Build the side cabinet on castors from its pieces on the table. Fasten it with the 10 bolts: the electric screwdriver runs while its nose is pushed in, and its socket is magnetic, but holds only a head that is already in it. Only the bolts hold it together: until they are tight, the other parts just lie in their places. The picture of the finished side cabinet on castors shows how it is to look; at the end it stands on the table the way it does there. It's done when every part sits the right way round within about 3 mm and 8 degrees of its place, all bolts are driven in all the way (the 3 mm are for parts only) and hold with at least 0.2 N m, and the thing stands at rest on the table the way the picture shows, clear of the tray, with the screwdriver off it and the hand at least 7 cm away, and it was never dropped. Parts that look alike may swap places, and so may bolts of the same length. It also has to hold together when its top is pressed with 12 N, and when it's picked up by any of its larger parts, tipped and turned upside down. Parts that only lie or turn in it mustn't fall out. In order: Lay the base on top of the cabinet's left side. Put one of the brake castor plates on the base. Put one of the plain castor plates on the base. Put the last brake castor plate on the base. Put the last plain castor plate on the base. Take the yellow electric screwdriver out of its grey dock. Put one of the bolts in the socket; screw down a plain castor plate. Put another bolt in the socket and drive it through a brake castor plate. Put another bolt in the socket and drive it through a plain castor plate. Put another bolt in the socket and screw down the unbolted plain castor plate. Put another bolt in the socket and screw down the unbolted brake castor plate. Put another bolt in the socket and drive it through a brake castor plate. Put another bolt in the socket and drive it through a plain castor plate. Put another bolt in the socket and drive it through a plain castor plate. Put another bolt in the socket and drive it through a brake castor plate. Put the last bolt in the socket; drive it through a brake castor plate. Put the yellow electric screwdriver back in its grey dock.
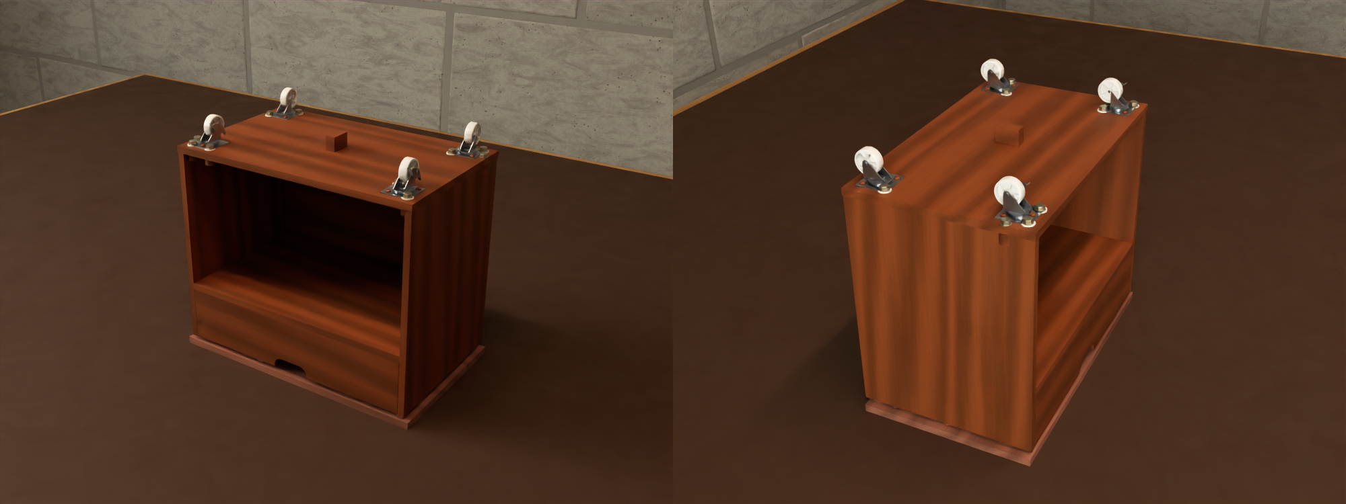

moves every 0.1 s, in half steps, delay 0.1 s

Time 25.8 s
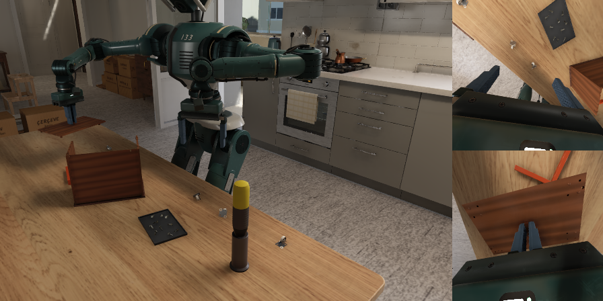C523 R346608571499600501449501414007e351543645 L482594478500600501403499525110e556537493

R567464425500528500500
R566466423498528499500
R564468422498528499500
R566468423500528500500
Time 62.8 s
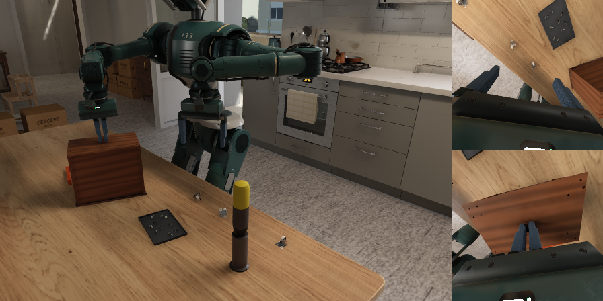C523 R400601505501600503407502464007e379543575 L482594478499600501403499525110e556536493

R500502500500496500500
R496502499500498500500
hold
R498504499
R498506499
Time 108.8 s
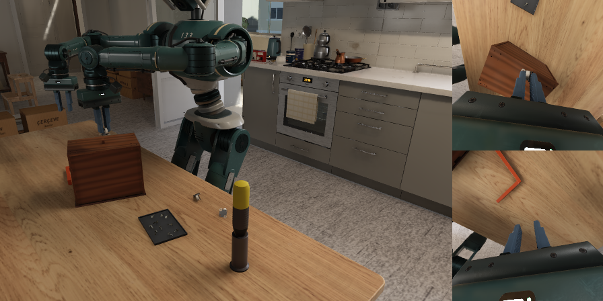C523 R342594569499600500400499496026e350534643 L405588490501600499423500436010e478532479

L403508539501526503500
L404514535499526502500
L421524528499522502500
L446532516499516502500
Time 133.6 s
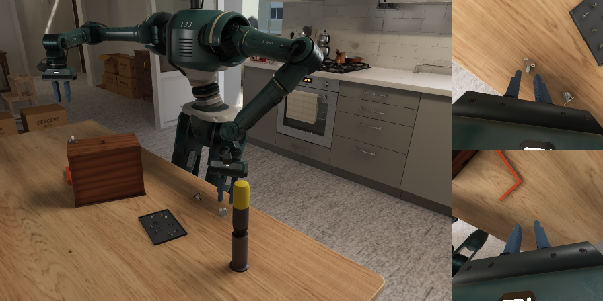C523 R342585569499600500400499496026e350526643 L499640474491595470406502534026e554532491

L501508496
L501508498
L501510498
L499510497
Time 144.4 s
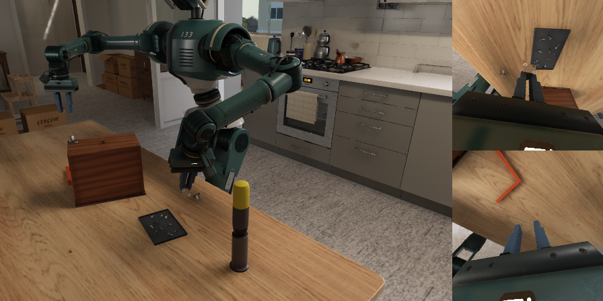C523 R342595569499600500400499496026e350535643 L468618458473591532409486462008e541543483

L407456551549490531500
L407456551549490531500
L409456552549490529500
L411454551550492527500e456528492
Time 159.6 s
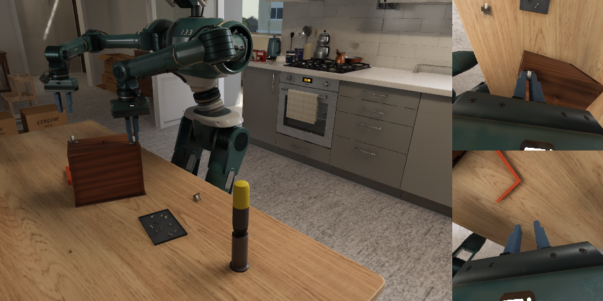C523 R342595569499600500400499496026e350534643 L425600500500600500409499457008e493524475

L497508501
hold
L501502498
L503502499
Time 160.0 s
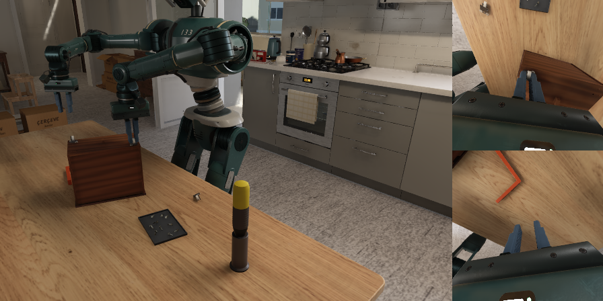C523 R342595569499600500400499496026e350534643 L425601501500600500409500457008e492525475

L503502499
L501502498
L501502498
hold
L500502500
L499504502
hold
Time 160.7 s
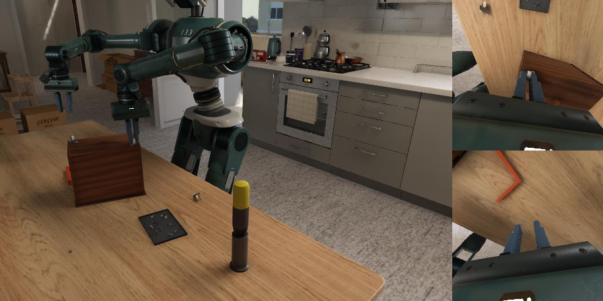C523 R342595569499600500400499496026e350534643 L425601500499600500410499457008e493525475

hold
L500504500
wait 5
L500504500500500500516
hold
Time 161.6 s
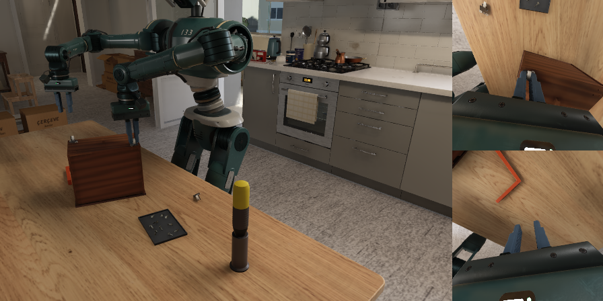C523 R342595569499600500400499496026e350534643 L425601500499600500410499457008e493525475

hold
hold
L499498502
L499488502
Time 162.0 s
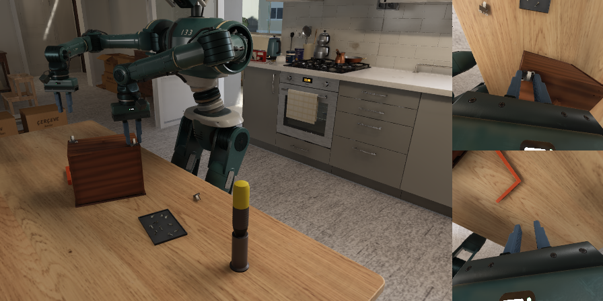C523 R342595569499600500400499496026e350534643 L425602500499600499410499457024e493525475

L500478500
L501470498
L501466496
L503470492
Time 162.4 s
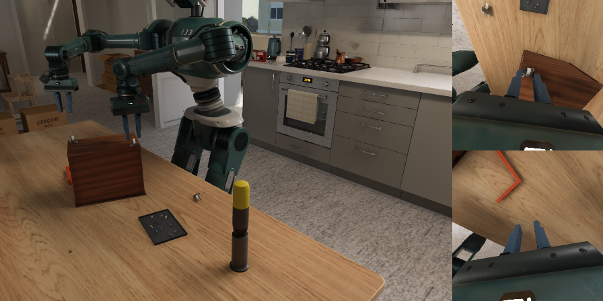C523 R342595569499600500400499496026e350534643 L425597500499600500410499457024e493523475

L505480491
L504492493
hold
hold
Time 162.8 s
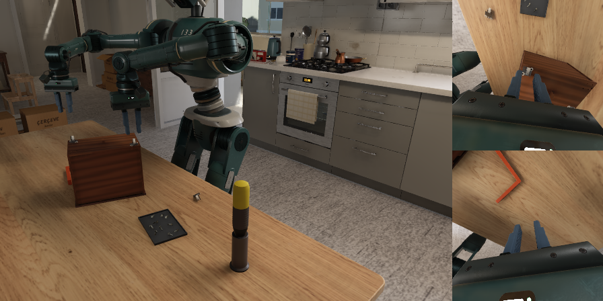C523 R342595569499600500400499496026e350534643 L426593499499600500409499457024e495522475

L500500500
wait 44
L504496499500498500520
L518488497500494500500
L540490494500486500500
L570510492500476500500
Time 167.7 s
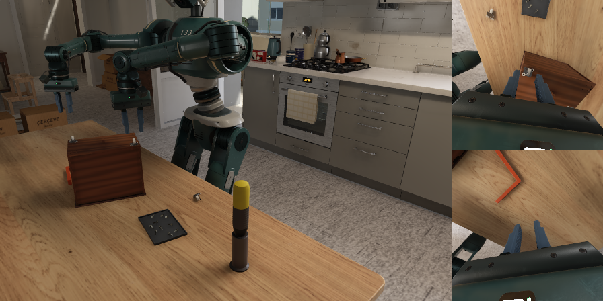C523 R342595569499600500400499496026e350534643 L428592499500600499410499456037e497521475

L591534486500470500500e589512500
L593548480500468500500
L589554479500468500500
L588558483501468498500
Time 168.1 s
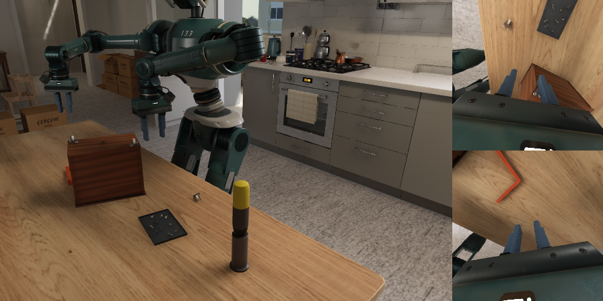C523 R342595569499600500400499496026e350535643 L446598496499600499422499438044e515524475

L585560486501468498500
L584564488500468500500
L580568487500468500500
L571570488500468500500
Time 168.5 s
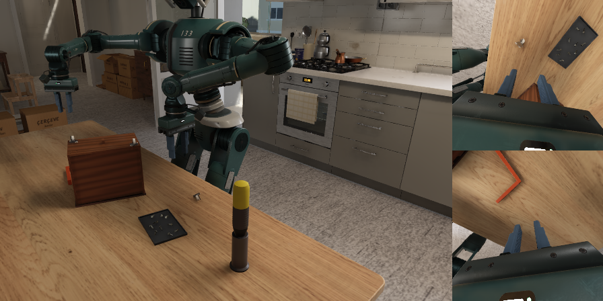C523 R342595569499600500400499496026e350535643 L464611492500600499439499421044e534531479

L558574490500468500500
L545582492500468500500
L532580494501472498500
L516562497498480499500
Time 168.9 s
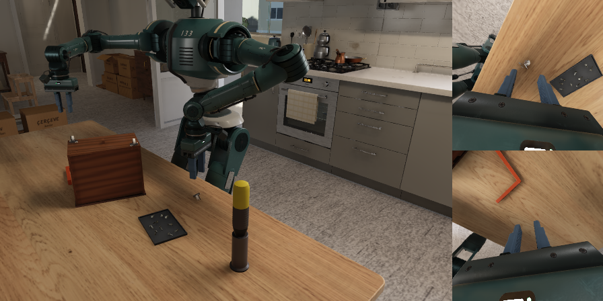C523 R342595569499600500400499496026e350535643 L478628490500600499461499408044e543536484

L505540497498488499500
L501518498500496500500
hold
hold
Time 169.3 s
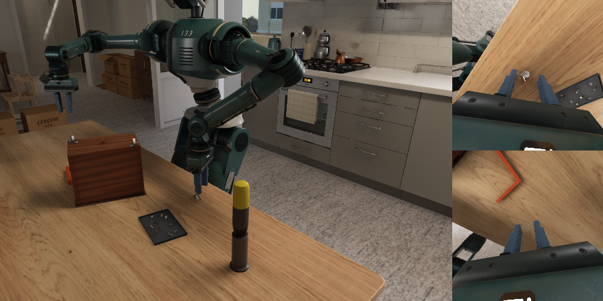C523 R342595569499600500400499496026e350535643 L480637490501600499470499405044e540538482

hold
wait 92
L500500500500498500482
L500500500502484501500
L499500497504468501500
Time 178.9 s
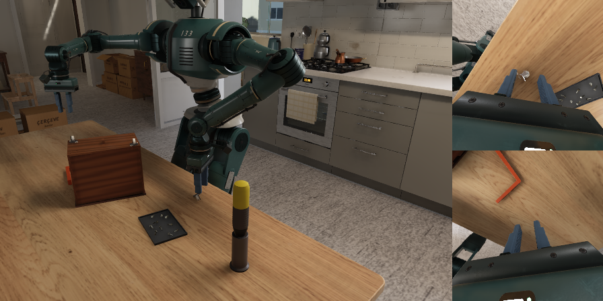C523 R342595569499600500400499496026e350535643 L480637490500600499471499404041e540538482

L497502495508450501500
L496504494511434499500
L496502494511428499500
L497502497511426497500
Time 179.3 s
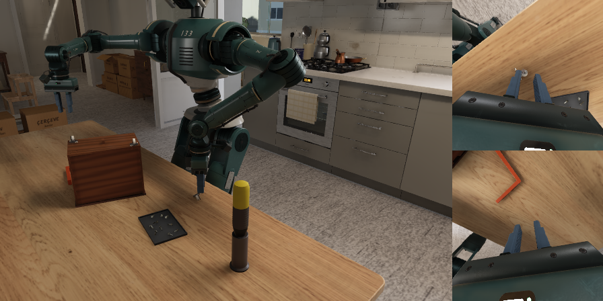C523 R342595569499600500400499496026e350535643 L480638489500600504507504400026e541539483

L497502497512426496500
L497504497512428496500
L497502497513428494500
L499502497513428492500e495496496
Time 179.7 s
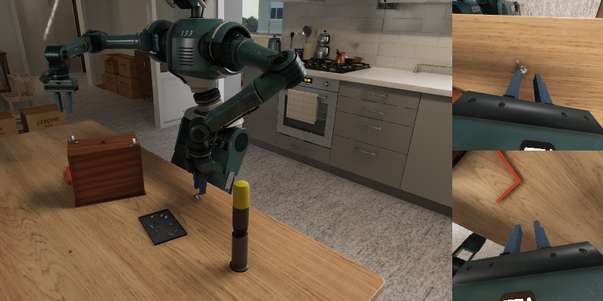C523 R342595569499600500400499496026e350535643 L479638488498599512559511420026e541540483

L497502497514428490500
L497502497515428488500
L498504499515428486500
L498504499515428486500
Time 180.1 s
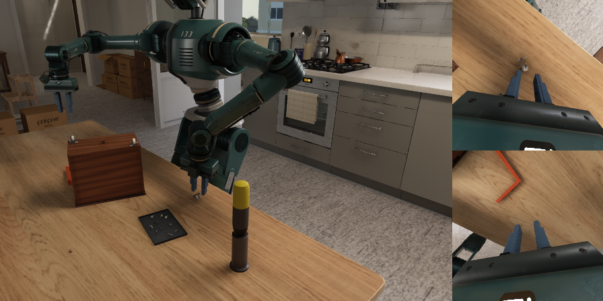C523 R342595569499600500400499496026e350535643 L478639488496598521593511464026e540539482

L497504501513432485500
L497506501513438485500
L497508503510458489500
L499508504506478494500
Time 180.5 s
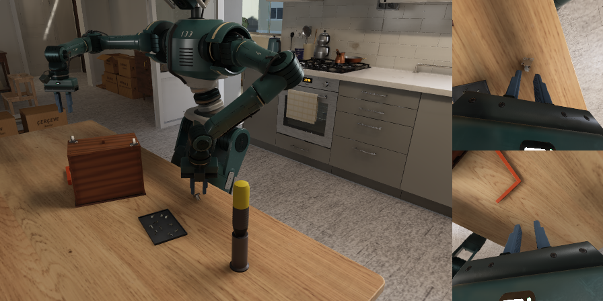C523 R342595569499600500400499496026e350535643 L477640488494596529599501516026e539540482

L499504502503490499500
L500502500
hold
hold
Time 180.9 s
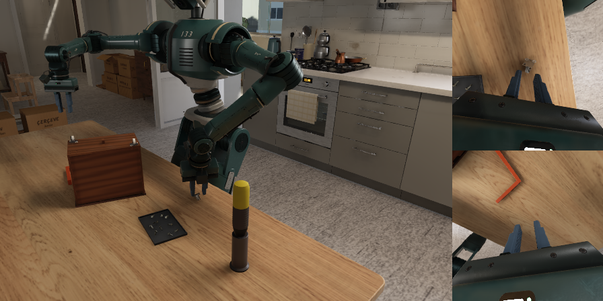C523 R342595569499600500400499496026e350535643 L477641489493595531596498527026e539541482

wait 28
L500502500
L499506502
L501506503
L502506501
